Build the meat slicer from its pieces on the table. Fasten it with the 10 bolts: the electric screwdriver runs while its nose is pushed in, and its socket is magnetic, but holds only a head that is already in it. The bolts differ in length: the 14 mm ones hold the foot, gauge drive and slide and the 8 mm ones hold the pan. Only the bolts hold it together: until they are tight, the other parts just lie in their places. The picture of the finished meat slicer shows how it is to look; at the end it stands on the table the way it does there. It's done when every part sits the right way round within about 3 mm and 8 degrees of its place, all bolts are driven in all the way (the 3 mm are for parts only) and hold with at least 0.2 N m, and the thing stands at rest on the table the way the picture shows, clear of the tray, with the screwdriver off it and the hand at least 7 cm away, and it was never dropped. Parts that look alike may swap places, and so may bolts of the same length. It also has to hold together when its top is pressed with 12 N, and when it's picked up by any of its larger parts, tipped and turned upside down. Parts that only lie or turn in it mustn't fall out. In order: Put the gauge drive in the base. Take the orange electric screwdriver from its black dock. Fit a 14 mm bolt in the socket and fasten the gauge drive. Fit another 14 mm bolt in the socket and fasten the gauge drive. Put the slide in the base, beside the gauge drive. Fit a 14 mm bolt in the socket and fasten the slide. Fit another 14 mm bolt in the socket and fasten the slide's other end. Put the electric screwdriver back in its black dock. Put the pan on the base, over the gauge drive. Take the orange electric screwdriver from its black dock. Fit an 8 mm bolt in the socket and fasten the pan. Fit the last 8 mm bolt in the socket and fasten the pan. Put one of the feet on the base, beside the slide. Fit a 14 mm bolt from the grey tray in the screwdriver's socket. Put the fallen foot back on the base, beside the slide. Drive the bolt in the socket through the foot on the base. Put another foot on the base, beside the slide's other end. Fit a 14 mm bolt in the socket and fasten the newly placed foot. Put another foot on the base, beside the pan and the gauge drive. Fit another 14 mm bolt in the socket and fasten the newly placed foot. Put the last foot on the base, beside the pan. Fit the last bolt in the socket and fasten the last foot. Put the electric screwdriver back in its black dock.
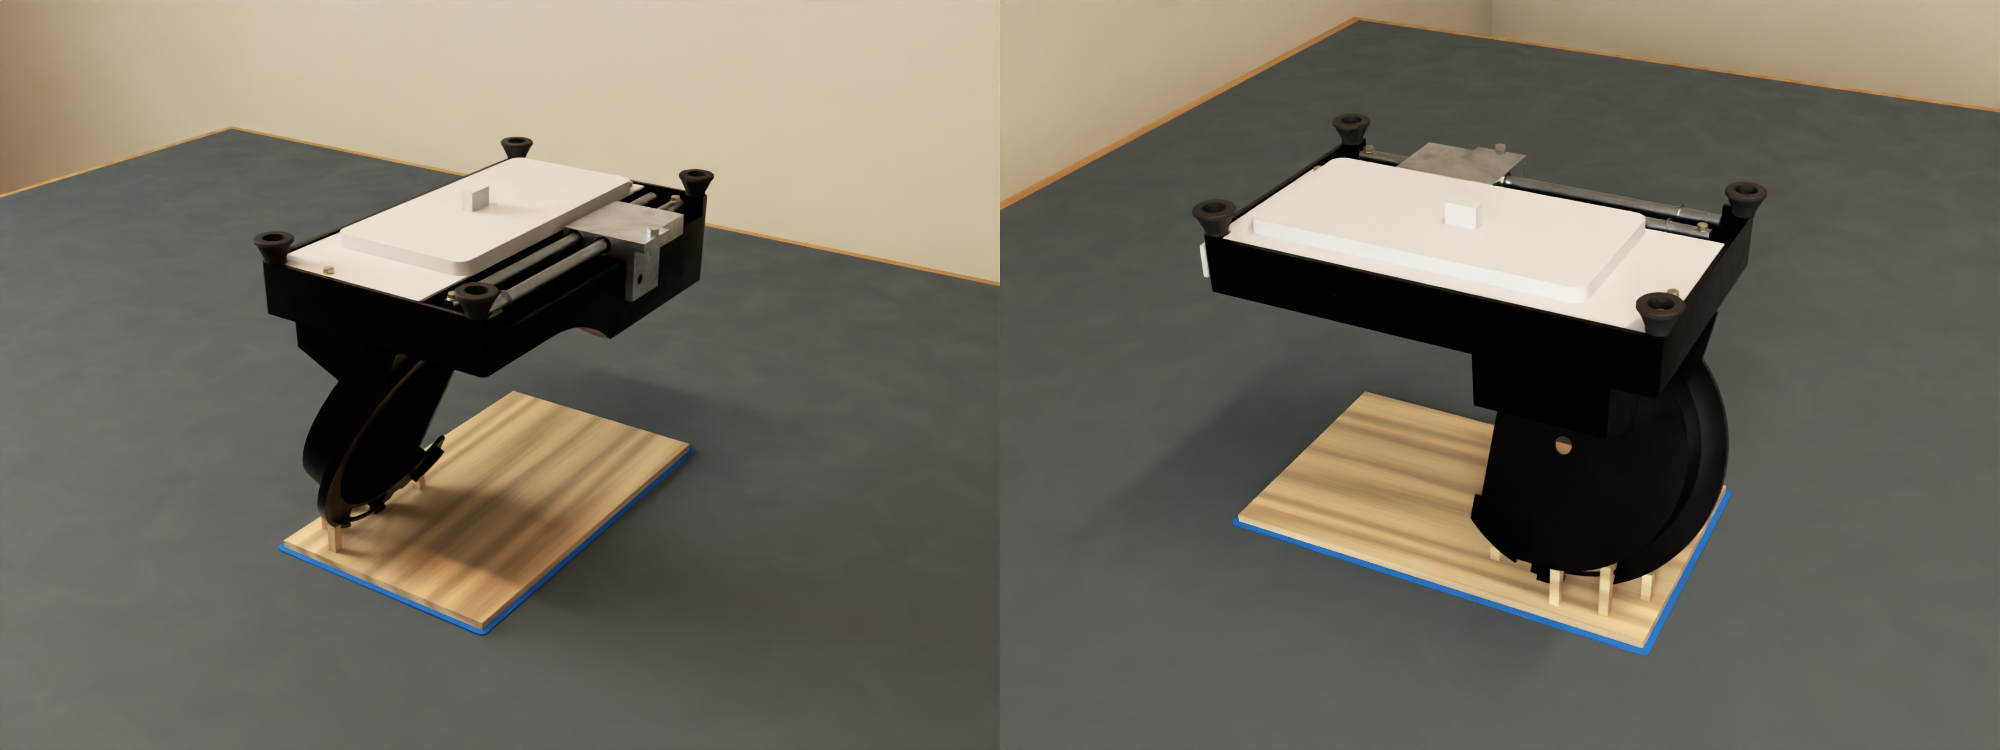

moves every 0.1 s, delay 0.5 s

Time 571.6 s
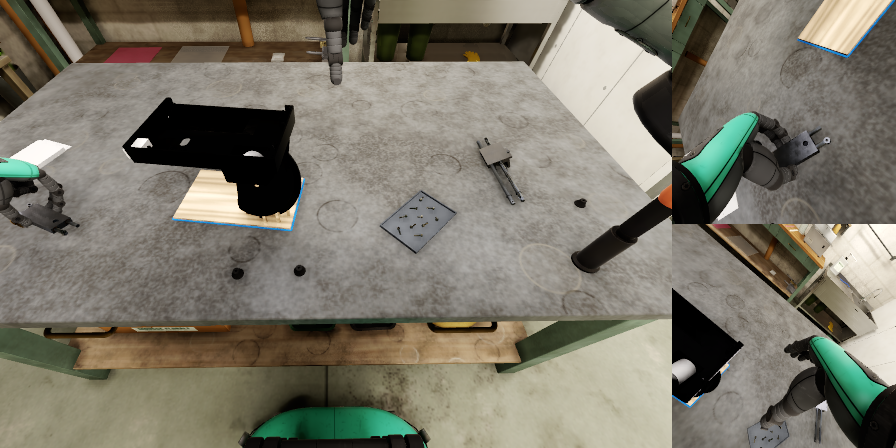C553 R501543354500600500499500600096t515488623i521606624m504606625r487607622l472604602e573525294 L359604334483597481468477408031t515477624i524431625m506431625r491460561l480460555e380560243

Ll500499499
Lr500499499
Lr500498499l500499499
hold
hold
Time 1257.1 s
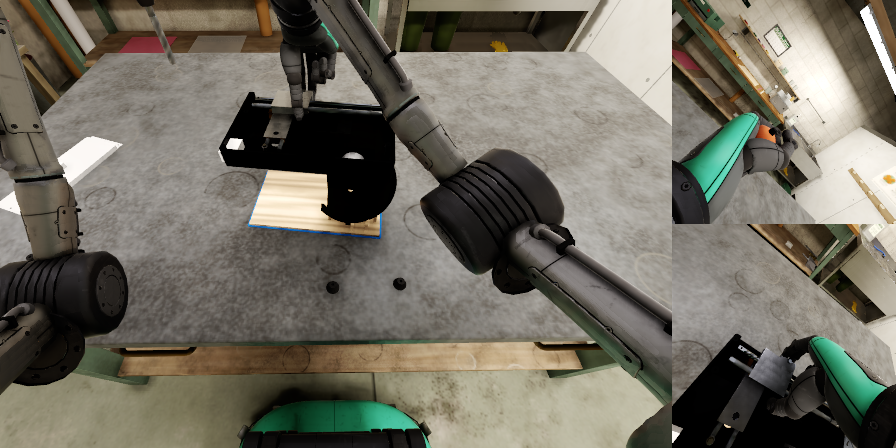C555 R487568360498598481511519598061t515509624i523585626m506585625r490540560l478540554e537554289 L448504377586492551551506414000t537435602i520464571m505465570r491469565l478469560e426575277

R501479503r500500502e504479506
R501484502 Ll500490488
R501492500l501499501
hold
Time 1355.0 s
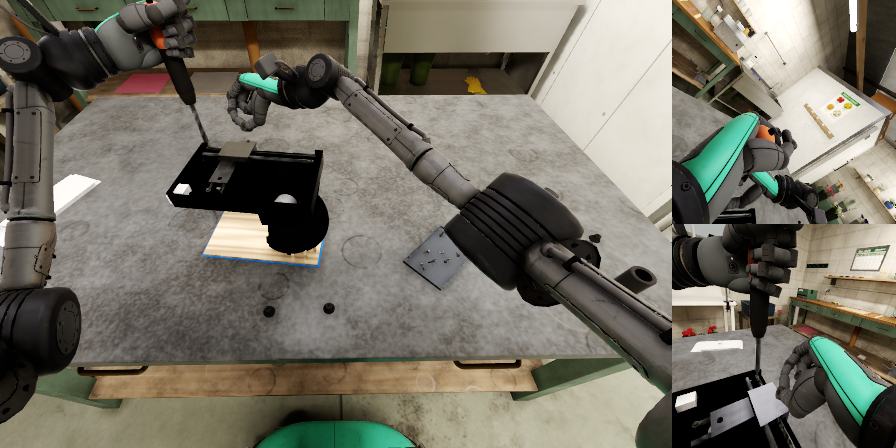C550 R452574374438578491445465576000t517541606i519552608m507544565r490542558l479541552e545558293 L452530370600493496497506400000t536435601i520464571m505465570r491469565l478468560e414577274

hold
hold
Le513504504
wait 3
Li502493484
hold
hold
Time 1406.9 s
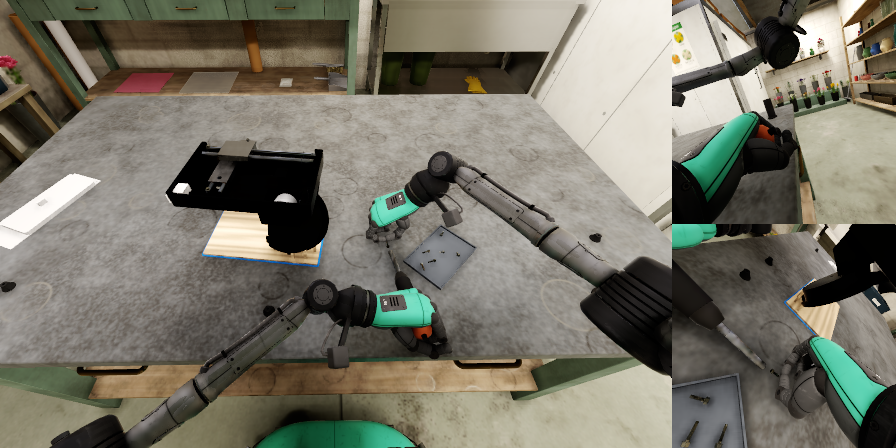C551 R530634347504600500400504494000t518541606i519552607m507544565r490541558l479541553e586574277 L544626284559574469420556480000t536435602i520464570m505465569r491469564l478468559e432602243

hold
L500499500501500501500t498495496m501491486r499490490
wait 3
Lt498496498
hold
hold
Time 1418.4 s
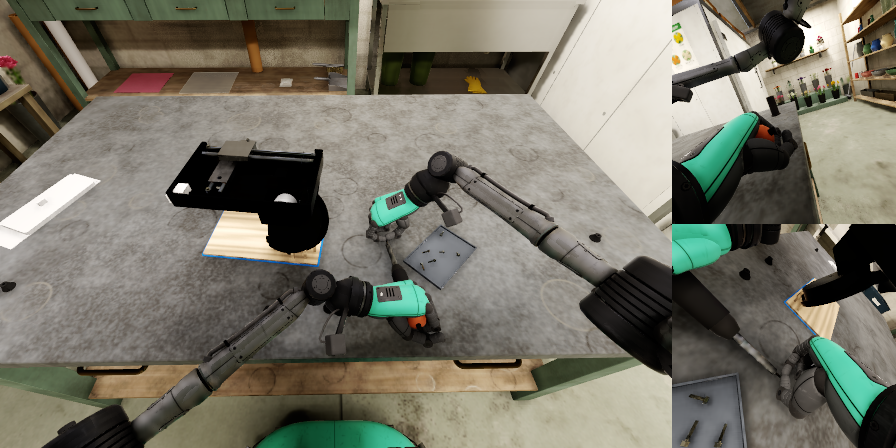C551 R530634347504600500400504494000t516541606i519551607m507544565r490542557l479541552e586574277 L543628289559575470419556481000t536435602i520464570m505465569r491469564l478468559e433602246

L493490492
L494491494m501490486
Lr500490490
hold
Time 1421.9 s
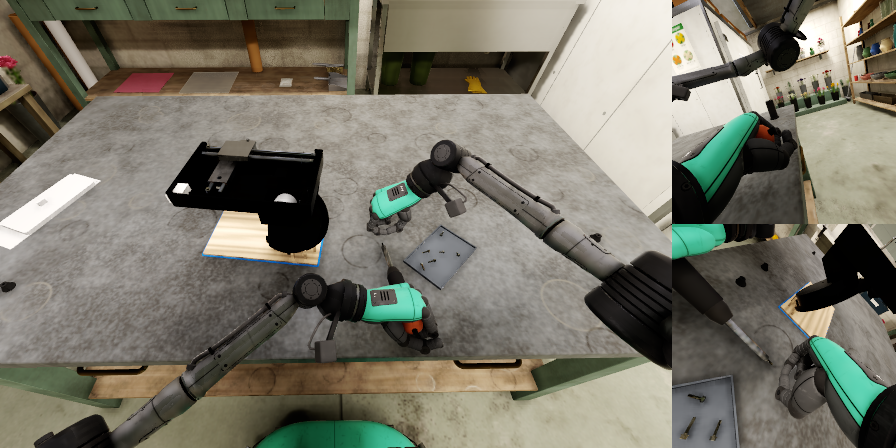C551 R530629348504600500400504494000t518541606i519551607m507544565r490542557l479541552e587572278 L540623285559575469419556480000t536434601i520464570m506465569r491469564l478468559e429602243

hold
Lt498496499
Lm500491486
hold
hold
hold
Lt498495497r500490491
hold
hold
Lm499491486
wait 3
Lr500490490
Lt498495496
hold
Lm500491486
hold
Lr499490490
hold
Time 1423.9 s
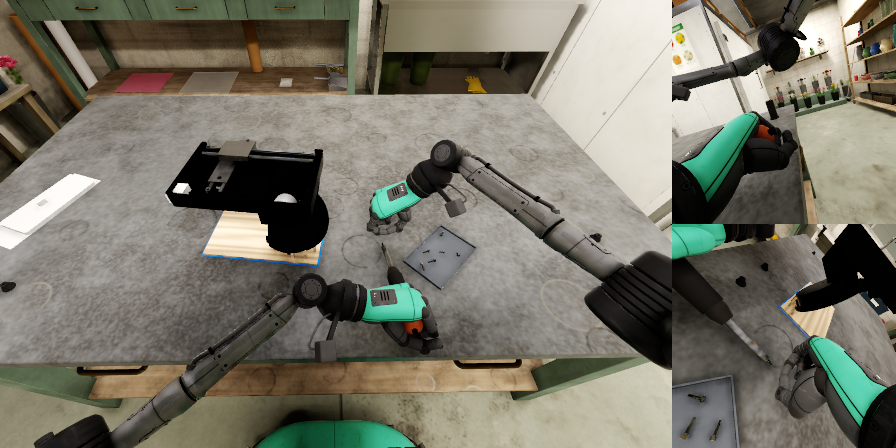C551 R530629348504600500400504494000t518541606i519551607m507544565r490542557l479541552e587572278 L540623285559575469419556480000t536435602i520464570m505465569r491469564l478468559e429602243

Lt498496498
hold
Lm501491486
hold
hold
hold
Lt498496498
hold
hold
hold
Lm500491486
Li501493486r499490490
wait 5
Ll499490490
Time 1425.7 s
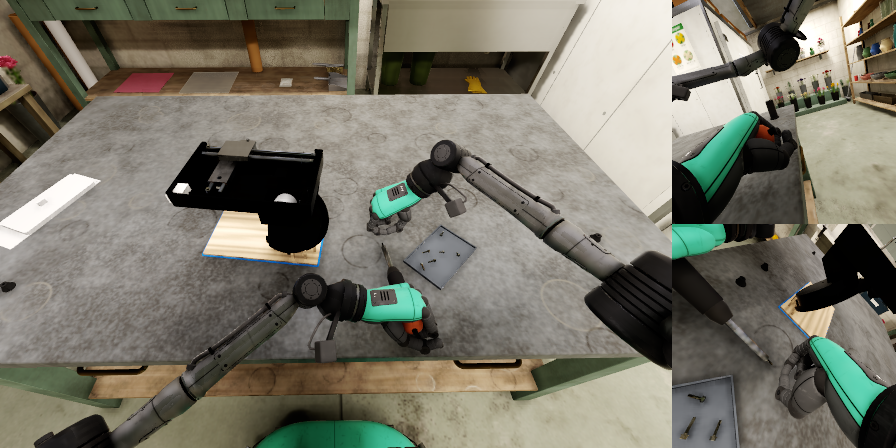C551 R530629348504600500400504494000t518541606i519551607m507544565r490542557l479541552e587572278 L540623285559575469419556480000t536435601i520464570m506465569r491469564l478468559e429602243

Lm499491486
hold
hold
Lt498495498i502493485
Ll500490489
Lm500491486
hold
hold
Lr500490490
hold
hold
Lm501491486
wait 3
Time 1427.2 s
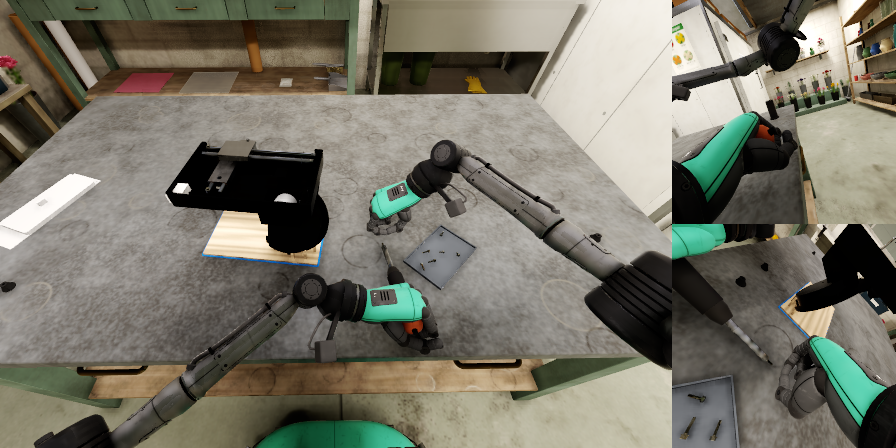C551 R530629348504600500400504494000t518541606i519551607m507544565r490542557l479541552e587572278 L540623285559575469419556480000t536435602i520464570m505465569r491469564l478468560e429602243

Lt498495496
hold
hold
Lm500491486r500490490
hold
hold
hold
Lt498496498l500490488
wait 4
Li502493486
hold
Lm499491486
hold
Lt497496498
hold
hold
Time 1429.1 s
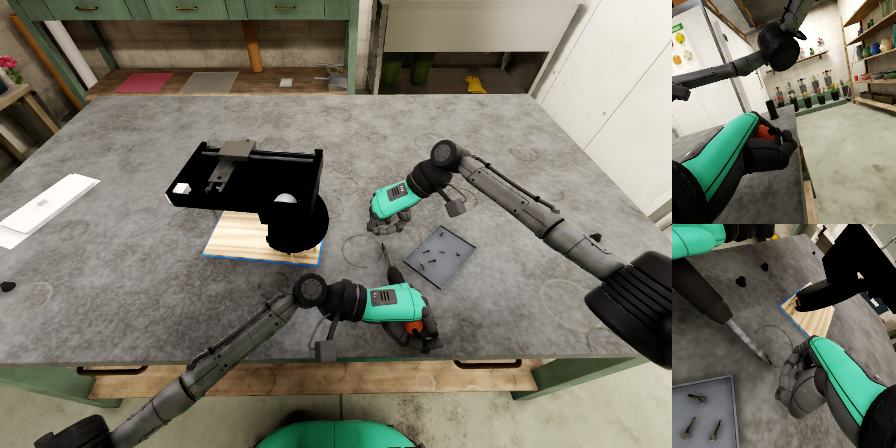C551 R530629348504600500400504494000t518541606i519551607m507544565r490542557l479541552e587572278 L540623285559575469419556480000t536434601i520464570m505465569r491469564l478468559e429602243

Lm500491486l499490489
hold
Lt498496498
hold
hold
hold
Lm501491486r499490491
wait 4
Lr499490490
Ll500490488
Lm500491486
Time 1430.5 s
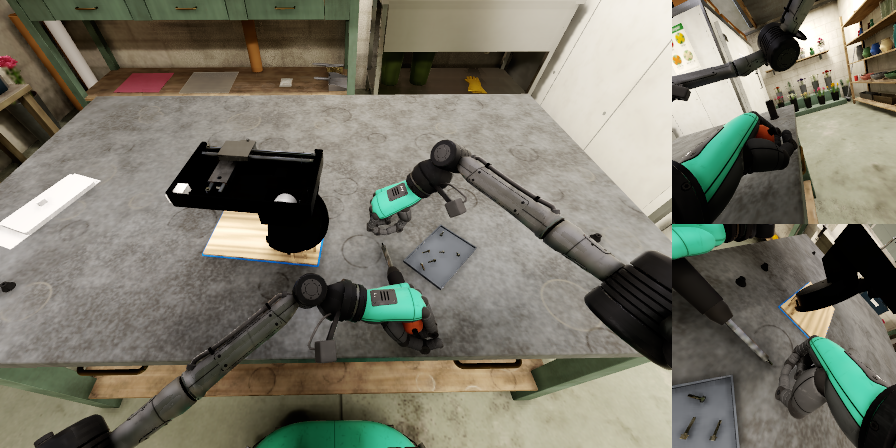C551 R530629348504600500400504494000t518541606i519551607m507544565r490542557l479541552e587572278 L540623285559575469419556480000t536435602i520464570m506465569r491469564l478468559e429602243

hold
hold
hold
Ll500490489
Lr500490491
hold
hold
Lr501490491
hold
hold
Lt499496498
Lm499491486
hold
Li502493485r499490490
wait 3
Lm500491486
hold
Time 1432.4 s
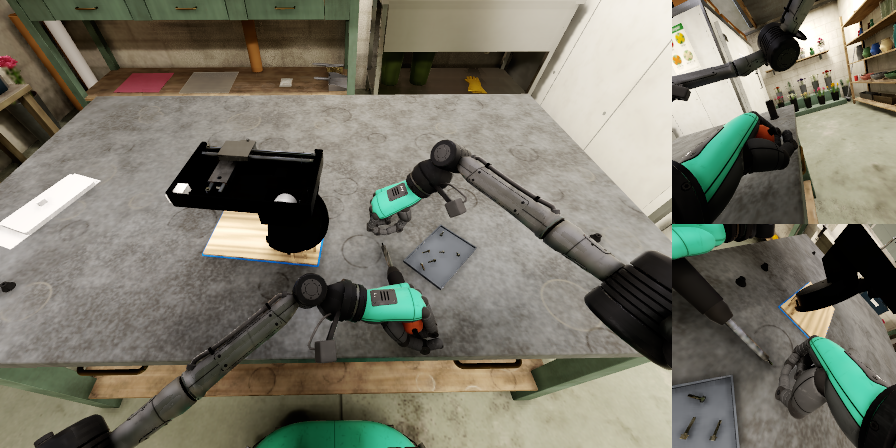C551 R530629348504600500400504494000t518541606i519551607m507544565r490542557l479541552e587572278 L540623285559575469419556480000t537435602i520464570m505465569r491469564l478468559e429602243

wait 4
Lt498495497
L497497499m501491486
L491495496r499490490
L484491494501499500500
L477485494499498499500t497495497
L476477498497497498500
L482469505494495496500
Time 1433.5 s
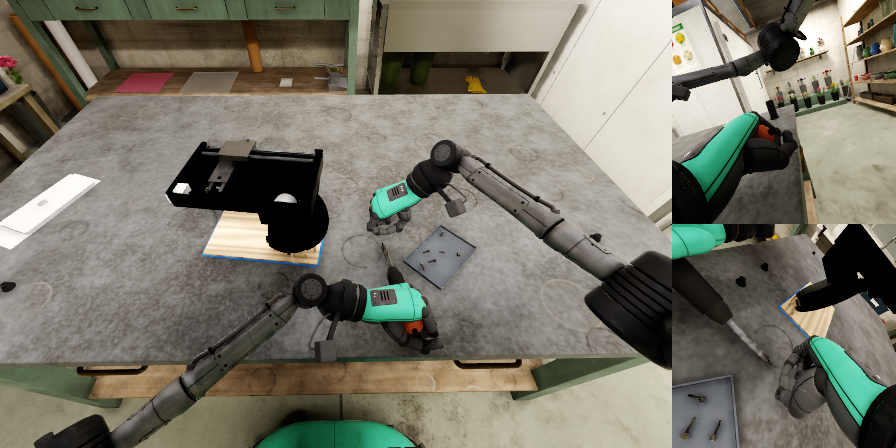C551 R530629348504600500400504494000t518541606i519551607m507544565r490542557l479541552e587572278 L539623285559575469419556480000t537435602i520464570m505465569r491469564l478468559e429602243

L491462514492493494500
L497459520490491493500m500491486
L500458524490490493500
L501459524490490492500
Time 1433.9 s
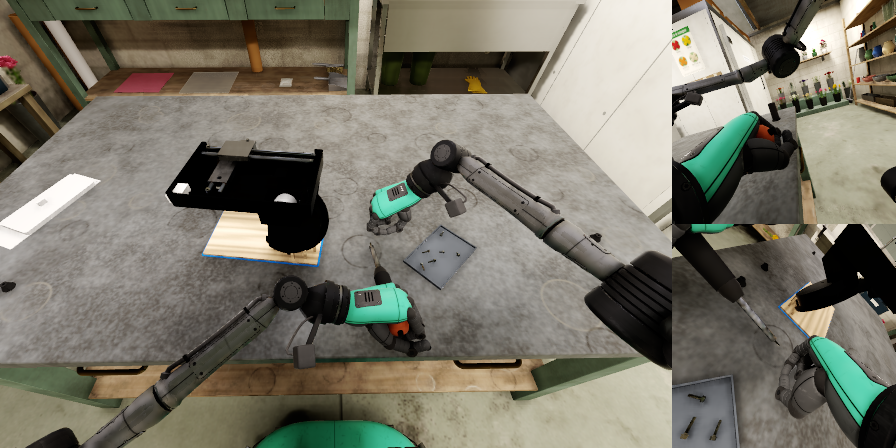C551 R530629348504600500400504494000t518541606i519551607m507544565r490542557l479541552e587572278 L532618283561573470421556477000t536435602i520464570m506465569r491469564l478468559e423601240

L502459524489490492500
L502458523489490492500
L501457523490490493500
L501457522490489493500
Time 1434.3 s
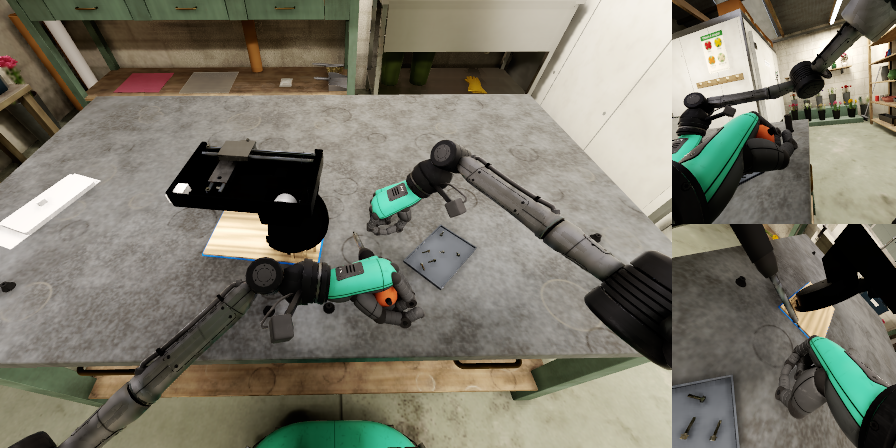C551 R530629348504600500400504494000t518541606i519551607m507544565r490542557l479541552e587572278 L529602290571563468430559460000t536435602i520464570m506465569r491469564l478468559e419600239

R500496500 L501459521489489492500m499491486
R500489502499501501500 L501459522489489492500
R500478505498504502500 L501458522490490493500
R501466510495508504500e503487507 L501458522490490493500
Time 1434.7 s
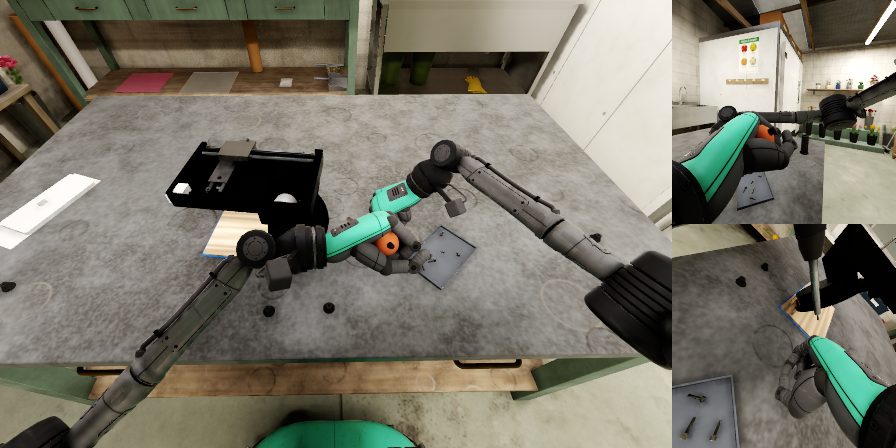C551 R530629348504600500400504494000t518541606i519551607m507544565r490542557l479541552e587572278 L530583300582548469444558440000t536435602i520464570m506465569r491469564l478468559e422600243

R503457515493511506500 L501458521489489492500
R504453518492514507500 L501457521489489492500e518497515
R500454518492515508500 L502457520489489493500r500490491e511492522
R493457516491515508500 L502457520489489493500m500491486e509488525
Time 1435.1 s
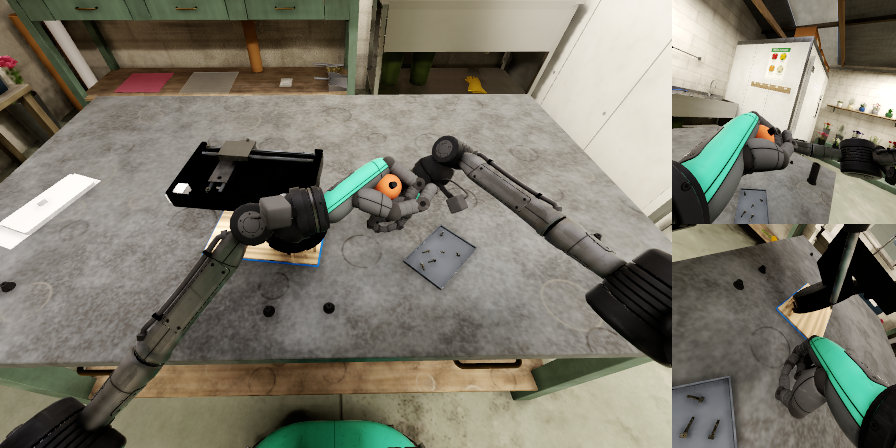C551 R530626348503600499400503495000t518541606i519551607m507544565r490542557l479541552e587572278 L531565310591533476462551423000t536435602i520464570m505465569r491469564l478468559e425599247

R483462515491515508500 L501458521489489493500t498496498e511487526
R472468515491515508500 L500457521489490493500e513485527
R464473514491515508500 L497461522490490493500e510484527
R459475513492515507500 L491467524491491494500e501482525
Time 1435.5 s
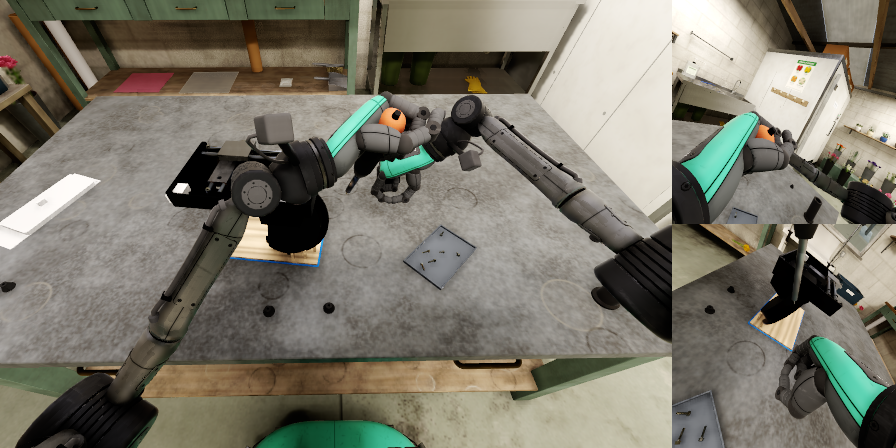C551 R530605356491599488402493516000t518541606i519551607m507544565r490542557l479541552e587564283 L532544321598516488482539410000t536435602i520464570m505465569r491469564l478468559e433597257

R458476512492515507500 L483478527492492495500m501491486e487480522
R459476511492515508500 L475488530494494496500e476481517
R466480510493513507500 L470496533495495497500l500490490
R476485507496509505500 L467499534496496498500
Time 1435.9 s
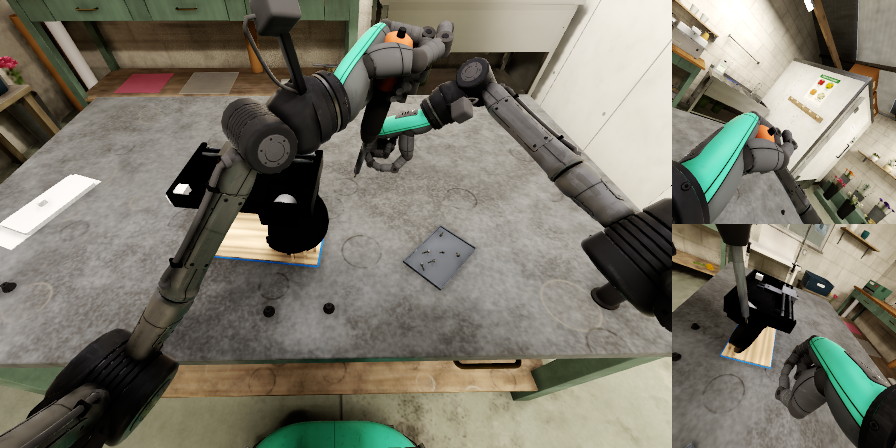C550 R521592361477595479408486537000t518541606i519551607m507544565r490542557l479541552e583561286 L532528330600505499498526403000t536435602i520464570m505465569r491469564l478468559e437593265

R486491504498505503500 L468500533496496498500t498496497e482489504
R494496501 L469501531496496498500
R498499500500501500500 L471502527497497499500
R500500499 L478507520497497499500
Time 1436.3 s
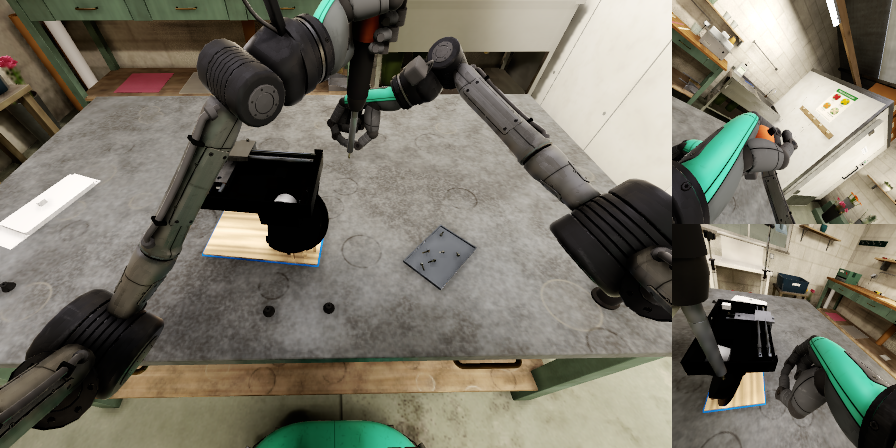C551 R501580367460588474421482559000t518541606i519551607m507544565r490542557l479541552e573558291 L522519345599497510510514401000t536435602i520464570m506465569r491469564l478468559e431584275

L486510512
L494514505r499490490
L499514501m500491486l499490489
L500511499
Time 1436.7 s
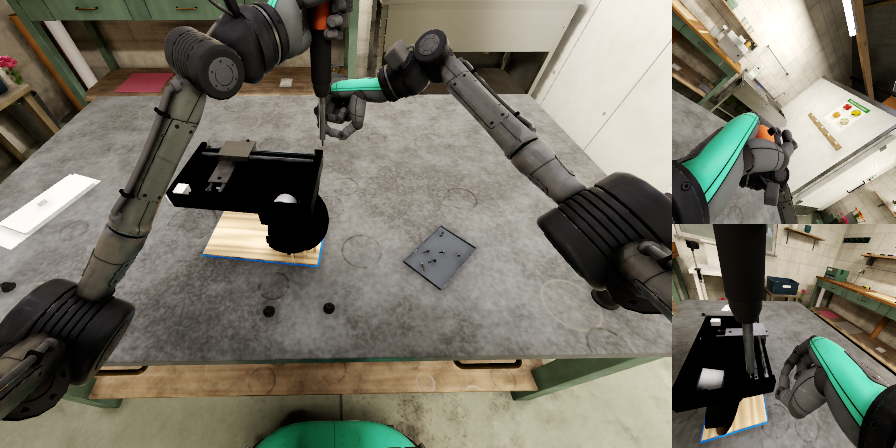C551 R497578368457586474425482563000t518541606i519551607m507544565r490542557l479541552e571557292 L510520357599494515515508402000t536435601i520464570m506465569r491469564l478468560e426581276

L500506499499500501500
hold
hold
L500499499t498496499
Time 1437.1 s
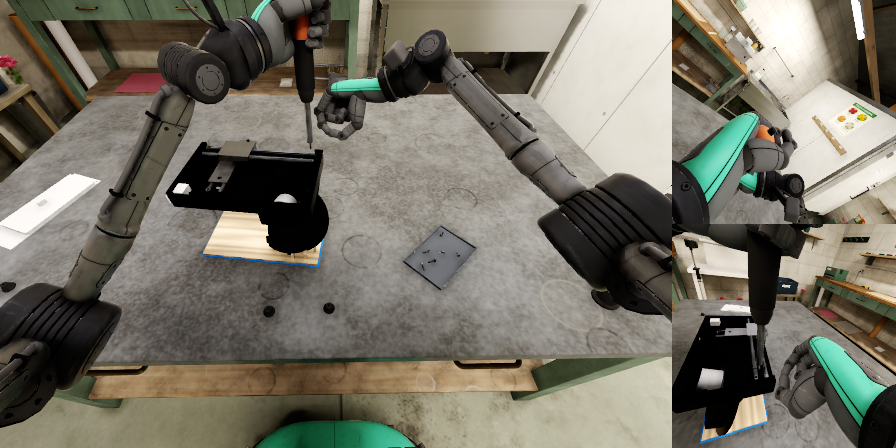C551 R497578368457586474425482564000t518541606i519551607m507544565r490542557l479541552e571558292 L505525362598493517517506402000t536434601i520464570m506465569r491469564l478468560e422580275

hold
hold
Ll500490489
hold
hold
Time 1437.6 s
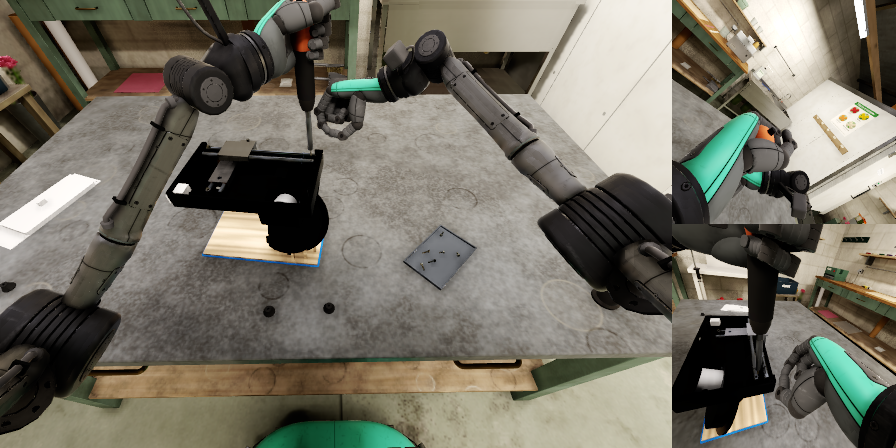C551 R497578368457586474425482564000t518541606i519551607m507544565r490542557l479541552e571558292 L505528362598494517517505402000t536435602i520464570m506465569r491469564l478468560e422582273

Lt498495497
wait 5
Li501493486m499491486
Lt497495496
hold
hold
hold
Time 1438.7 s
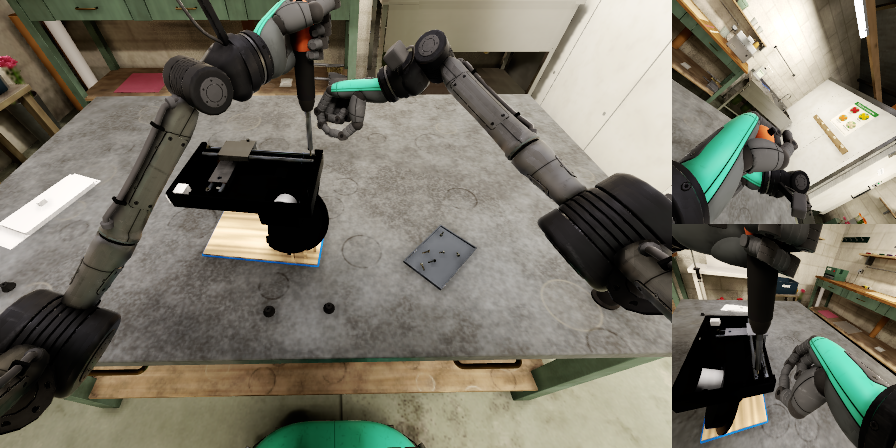C551 R497578368457586474425482563000t518541606i519551607m507544565r490542557l479541552e571558292 L505528362598494517517505402000t536435602i520464570m505465569r491469564l478468560e422582273

Lt498496498m500490486
hold
hold
Lm501491486
Li502493485l500490488
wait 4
Lt498497498
hold
hold
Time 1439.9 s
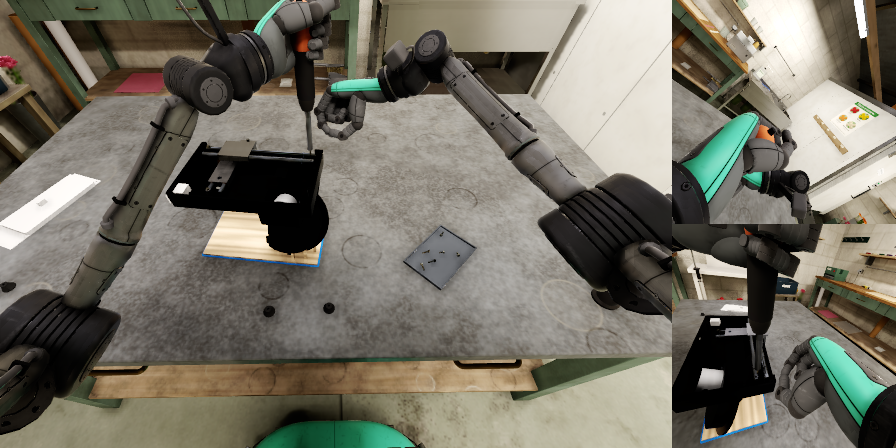C551 R497578368457586474425482563000t518541606i519551607m507544565r490542557l479541552e571558292 L505528362598494517517505402000t536434601i520464570m506465569r491469564l478468559e422582273

hold
Ll499490489
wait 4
Lm500490486
Ll500490489
Lt499496498i502493486
hold
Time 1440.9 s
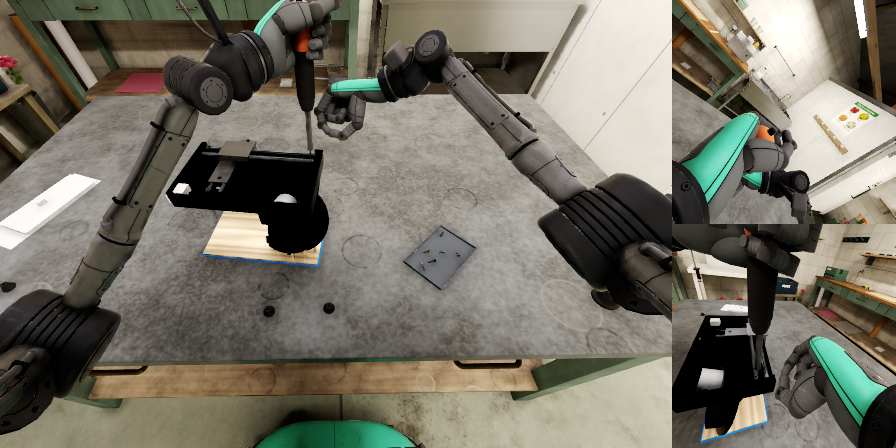C551 R497578368457586474425482563000t518541606i519551607m507544565r490542557l479541552e571558292 L505528362598494517517505402000t536435601i520464570m506465569r491469564l478468559e422582273

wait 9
L500501499
L501503498t498495498
L501503498
L500502498
hold
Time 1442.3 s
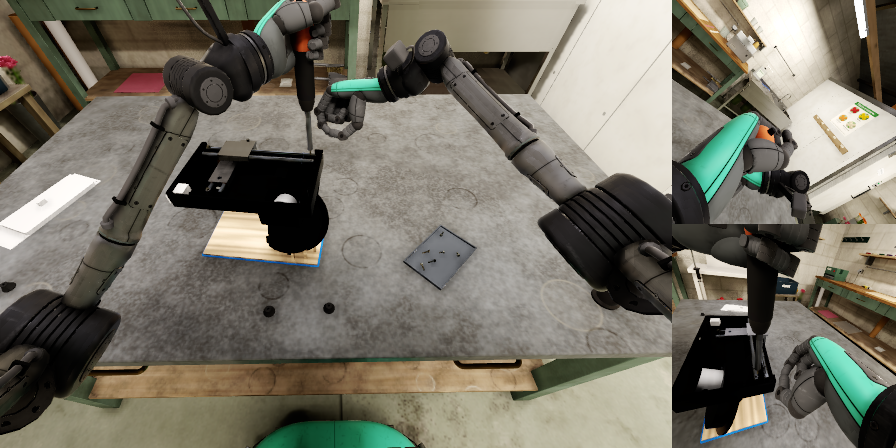C551 R497578368457586474425482563000t518541606i519551607m507544565r490542557l479541552e571558292 L505528362598494517517505402000t536435601i520464570m505465569r491469564l478468559e422582273

hold
hold
hold
hold
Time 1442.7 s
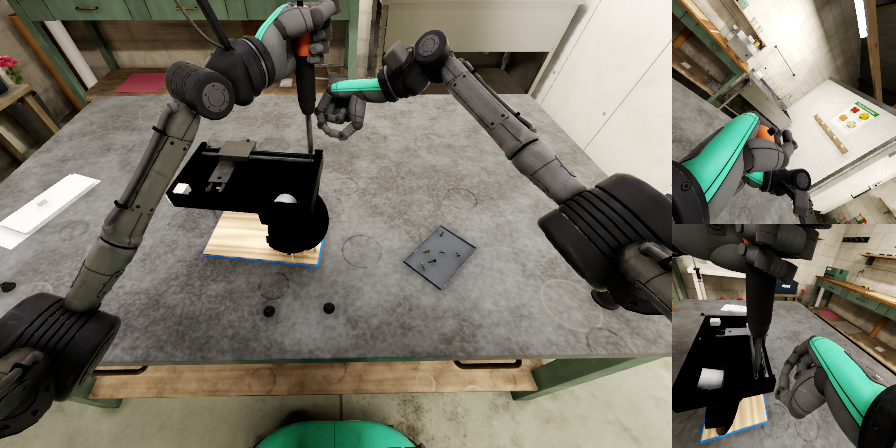C551 R497578368457586474425482563000t518541606i519551607m507544565r490542557l479541552e571558292 L505529362598494517517505402000t536435602i520464570m505465569r491469564l478468559e422583272

hold
Lt497495497
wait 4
Ll500490489
hold
Li502493485
hold
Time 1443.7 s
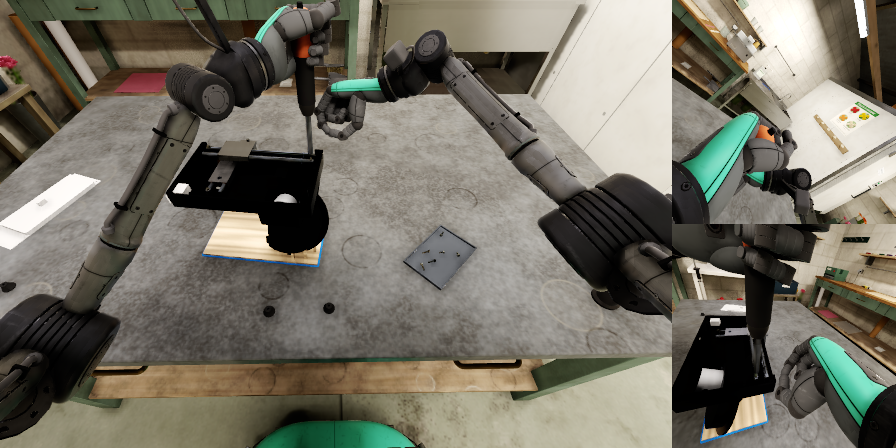C551 R497578368457586474425482563000t518541606i519551607m507544565r490542557l479541552e571558292 L505529362598494517517505402000t536435602i520464570m505465569r491469564l478468559e421583272

hold
hold
hold
Lt498495496
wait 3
Lt498496498
hold
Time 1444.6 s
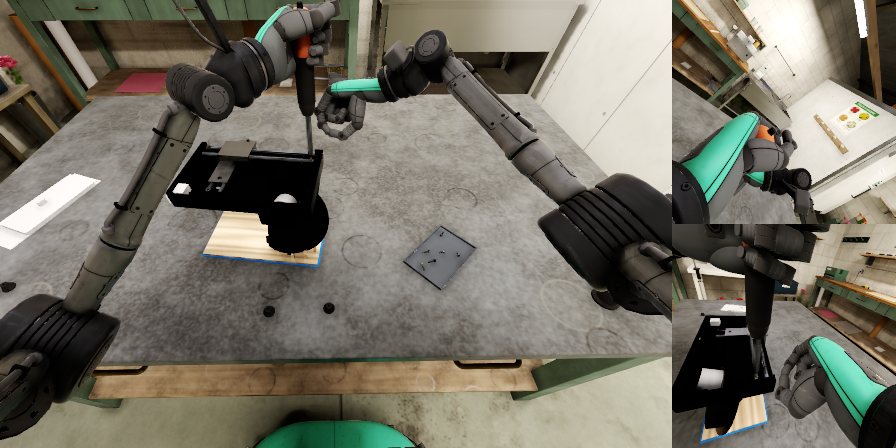C551 R497578368457586474425482563000t518541606i519551607m507544565r490542557l479541552e571558292 L505529362598494517517505402000t536435602i520464570m505465569r491469564l478468559e421583272

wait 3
L500500500
L500501500
Lt498497498
L500501499
L500501499
L500502499
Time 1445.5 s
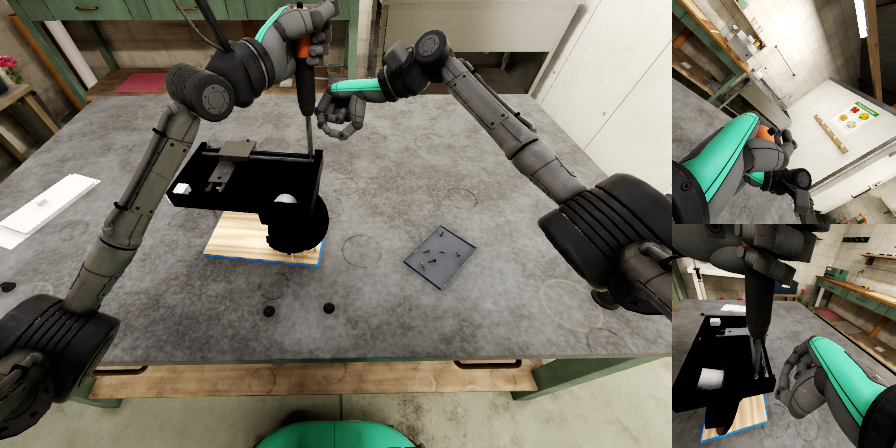C551 R497578368457586474425482563000t518541606i519551607m507544565r490542557l479541552e571558292 L505529362598494517517505402000t536434601i520464570m505465569r491469564l478468559e421583272

L500501500
Lt498496499r499490490
L500499499m499490486
L500500499
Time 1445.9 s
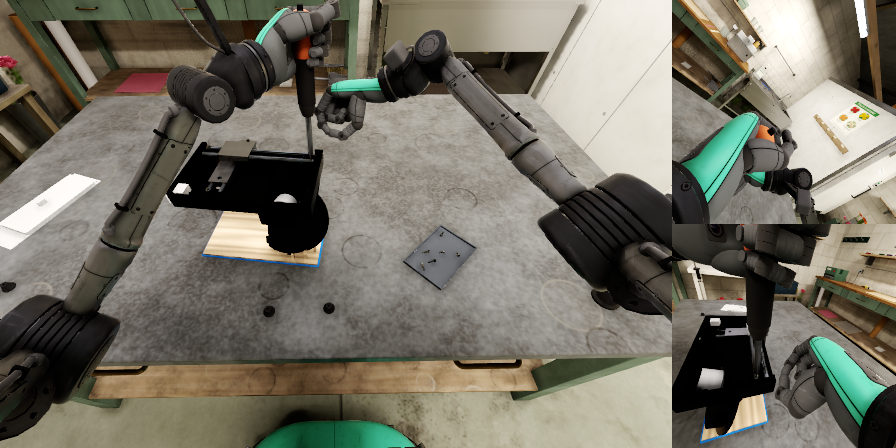C551 R497578368457586474425482563000t518541606i519551607m507544565r490542557l479541552e571558292 L505530362598494517517505402000t536435601i520464570m505465569r491469564l478468559e421583272

L500501499
L500501500
L500501500
L500501499m500490486
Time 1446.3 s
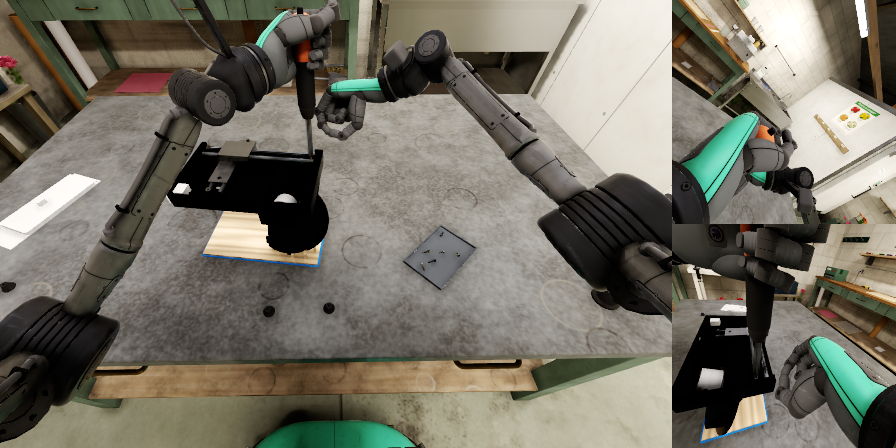C551 R497578368457586474425482564000t518541606i519551607m507544565r490542557l479541552e571558292 L505531362598494517517505402000t536435601i520464570m505465569r491469564l478468559e421583272

L500501499t498495497
L500501499
hold
Lm501490487
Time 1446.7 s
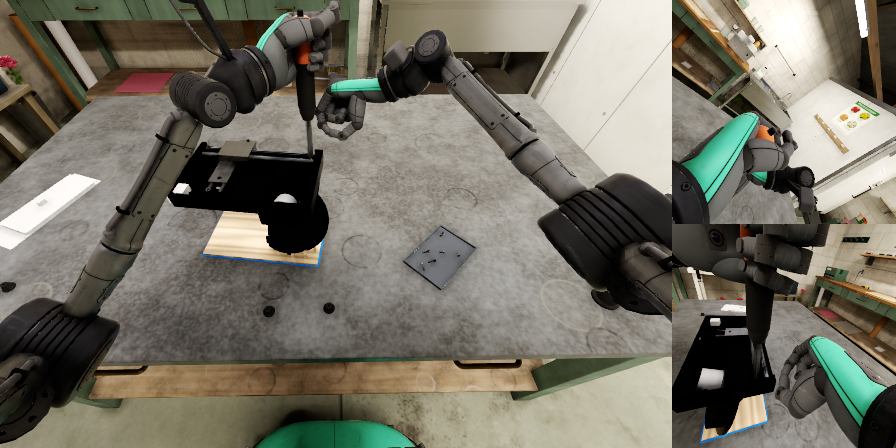C551 R497578368457586474425482563000t518541606i519551607m507544565r490542557l479541552e571558292 L505532362598494517517505402000t536435603i520464570m505465569r491469564l478468559e421583271

hold
L500501500
hold
Lt498495496
hold
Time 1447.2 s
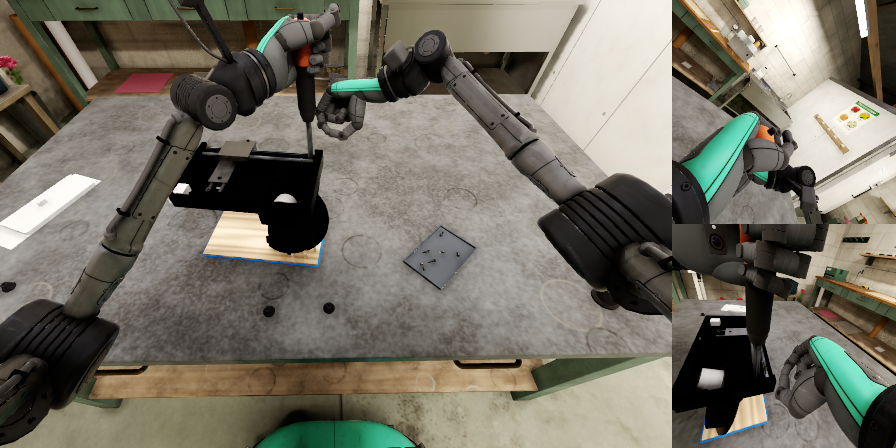C550 R497578368457586474425482563000t518541606i519551607m507544565r490542557l479541552e571558292 L505532362598494517517506402000t536435602i520464570m505465569r491469564l478468559e421584271

L500500500
hold
hold
Lt498496498m500491486
hold
hold
Le533519493
hold
L500500500
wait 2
Lt498496498
hold
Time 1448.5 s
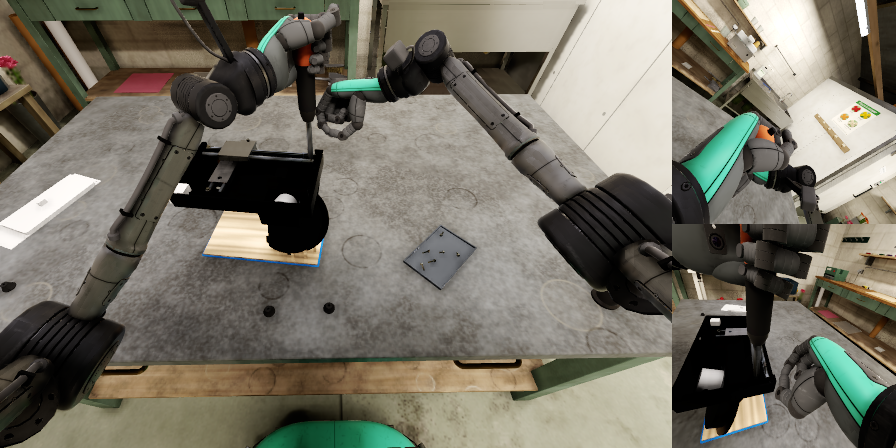C551 R497578368457587474425482563000t518541606i519551607m507544565r490542557l479541552e572558292 L506532362598494517517505402000t536435601i520464570m506465569r491469564l478468559e427587270

hold
hold
Lm499491486
hold
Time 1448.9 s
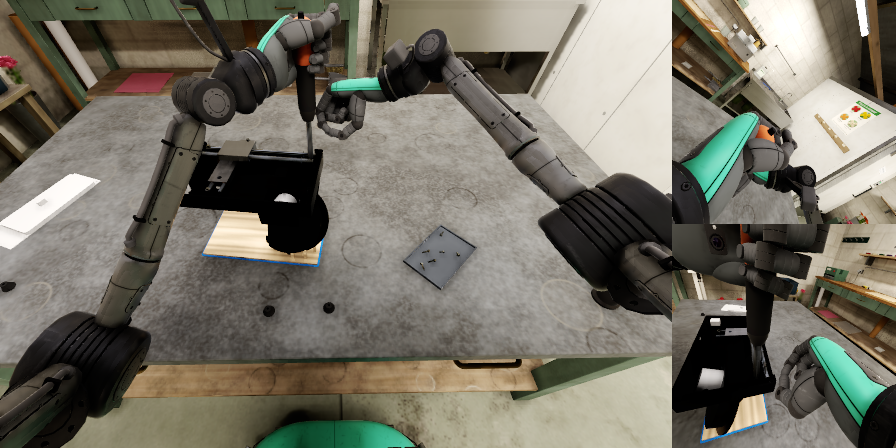C551 R497578368457587474425482563000t518541606i519551607m507544565r490542557l479541552e571558292 L505532362598494517517505402000t536435601i520464570m506465569r491469564l478468559e430588270

hold
hold
hold
hold
Lm500490486
hold
hold
hold
hold
Lm501491486
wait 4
L500501500
L500503500
L500504500t497496498i501493486
Ll500490490
L499504501m500490486
L499504501
hold
L499504500
hold
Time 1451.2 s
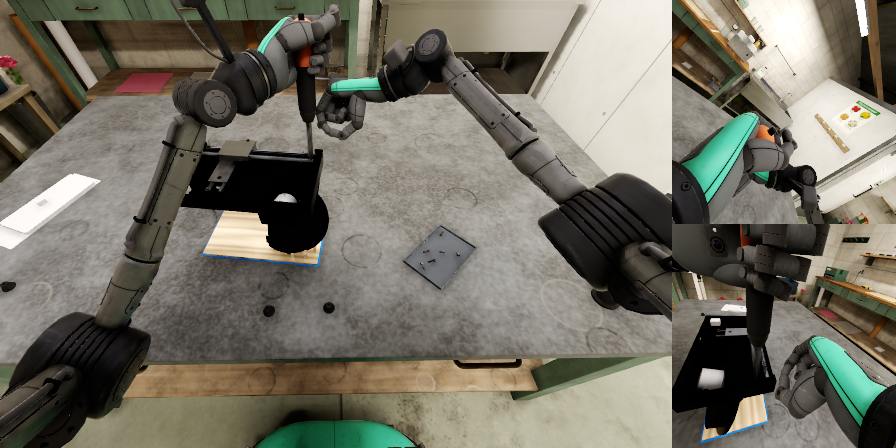C551 R497578368457587474425482563000t518541606i519551607m507544565r490542557l479541552e571558292 L506533362598494517517506402000t536435602i520464570m506465569r491469564l478468559e429588270

L499504501t498496498i502493486l499490489
L500505501
hold
Lm499491486
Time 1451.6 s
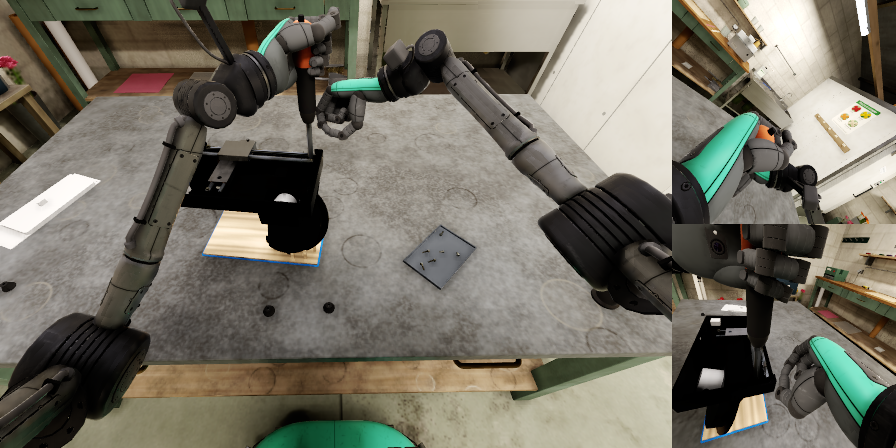C550 R497578368457587474425482563000t518541606i519551607m507544565r490542557l479541552e571558292 L505533362598495517517506402000t536435602i520464570m506465569r491469564l478468560e429588269

hold
L499504501
L499505501
hold
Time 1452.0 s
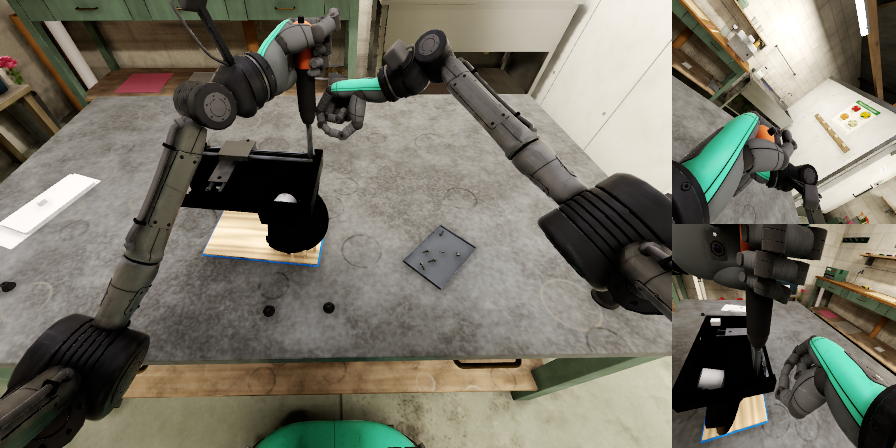C550 R497578368457587474425482563000t518541606i519551607m507544565r490542557l479541552e571558292 L505533362598495517517506402000t536435602i520464570m506465569r491469564l478468560e429589269

hold
Lm500491486
hold
Lr500490491
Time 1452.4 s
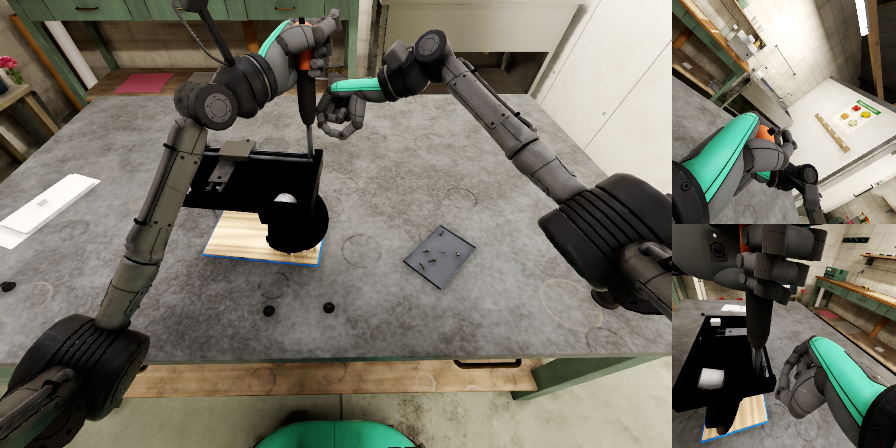C551 R497578368457587474425482563000t518541606i519551607m507544565r490542557l479541552e571558292 L506534361598495517517506402000t536435602i520464570m505465569r491469564l478468560e429589269

L499505501l500490488
Lt499496498
hold
L499505502r499490490
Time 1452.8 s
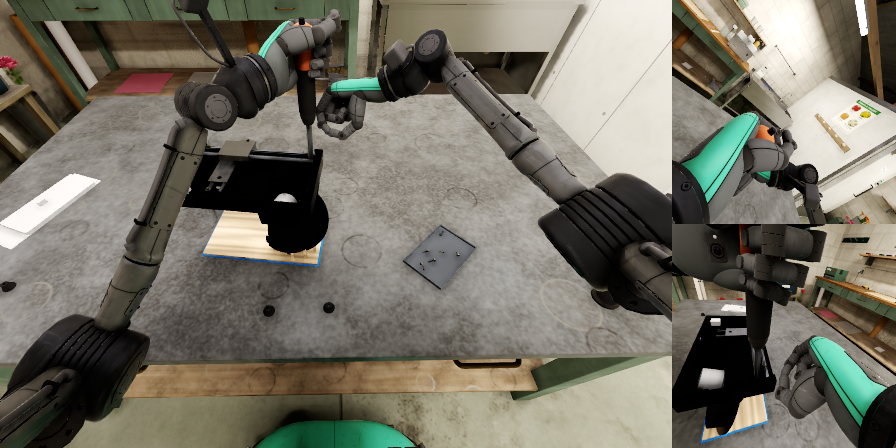C550 R497578368457587474425481563000t518541606i519551607m507544565r490542557l479541552e571558292 L506534361598495517517506402000t536435602i520464570m505465569r491469564l478468560e429589269

Lm500491486
Lt498495497
L499505501
hold
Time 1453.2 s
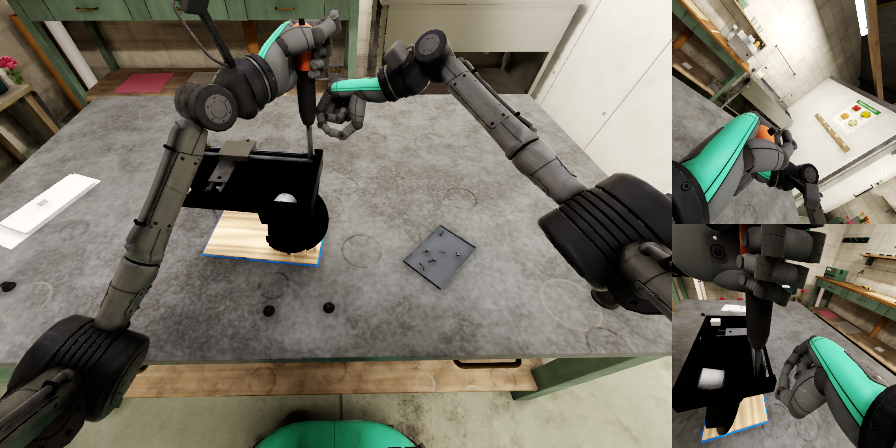C550 R497578368457587474425481563000t518541606i519551607m507544565r490542557l479541552e571558292 L506534361598495517517506402000t536435602i520464570m505465569r491468565l478468560e429589269

hold
hold
L499505501
hold
